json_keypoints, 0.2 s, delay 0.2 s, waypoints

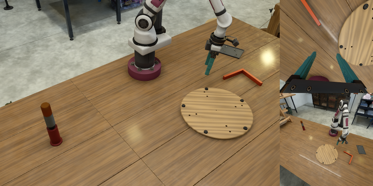R 246 184 87, -8 -10 -99, 67 -74 2, 70. Camera 895 -709 867, -59 45 -67, 60 80 1
{"arm": {"points": [255.4, 195.9, 206.2, 215.3, 217.6, 86.4, 276.1, 151.0, 87.9]}}

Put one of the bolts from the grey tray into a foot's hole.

{"arm": {"points": [220.1, 286.9, 223.1, 176.4, 302.7, 103.7, 251.9, 253.3, 103.5]}}
